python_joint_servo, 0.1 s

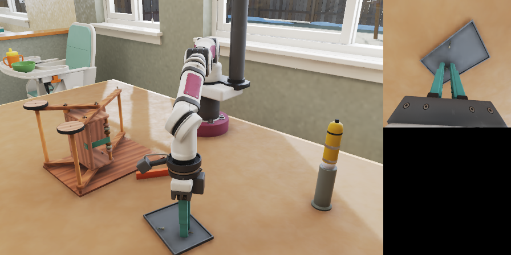R joints -37 80 28 -24 85 -113, 463 350 776, 1 1 -100, -82 -58 -1, 14. Camera 865 758 1261, -66 -64 -40, -69 72 0
arm.servo_j([-0.646, 1.388, 0.490, -0.425, 1.483, -1.968])
arm.gripper.move(0.014)

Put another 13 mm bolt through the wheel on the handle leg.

arm.gripper.move(0.000)
